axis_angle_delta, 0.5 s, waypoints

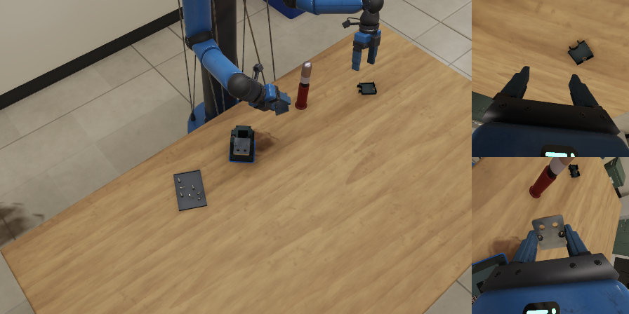R 400 -130 175, 15 69 -71, 60 51 62, 55. L 447 247 168, 27 -20 -94, 3 98 -20, 79. Base. Camera 1140 -924 1359, -45 37 -81, 63 77 -1

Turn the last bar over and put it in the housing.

right position: -3.5 -7.5 -3.0; rotation: -0.98 0.18 -0.06 29.5; gripper: 4.5
left position: -0.4 4.2 -1.0; rotation: 0.69 0.30 0.66 16.3
base: 0.0 0.0 0.0
